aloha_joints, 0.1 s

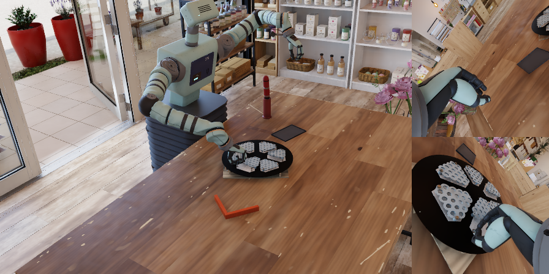R joints 61 79 -66 91 120 -46 -25, 543 -331 39, -2 -3 -100, 64 76 -4, 0, tips 15 31 90, 16 45 92, 5 37 55. L joints 58 105 -28 121 115 -76 55, 469 332 296, 0 0 -100, -98 18 0, 10, tips 13 -27 105, 18 -51 105, 3 -50 105. Torso joints 186. Base. Camera 1396 -1573 1007, -55 68 -48, 80 60 -7
[1.012, 1.840, -0.485, 2.118, 2.001, -1.329, 0.953, 0.13, 0.013, -0.027, 0.105, 0.018, -0.051, 0.105, 0.003, -0.050, 0.105, 1.060, 1.377, -1.150, 1.580, 2.101, -0.806, -0.432, 0.00, 0.015, 0.031, 0.090, 0.016, 0.045, 0.092, 0.005, 0.037, 0.055, 0.186, 0.000, 0.000, 0.000]

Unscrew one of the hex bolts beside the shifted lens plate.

[1.012, 1.840, -0.485, 2.118, 2.001, -1.330, 0.953, 0.13, 0.013, -0.028, 0.105, 0.018, -0.051, 0.105, 0.003, -0.050, 0.105, 1.039, 1.316, -1.076, 1.468, 2.296, -1.004, -0.711, 0.00, 0.015, 0.033, 0.089, 0.016, 0.041, 0.090, 0.005, 0.037, 0.056, 0.186, 0.000, 0.000, 0.000]
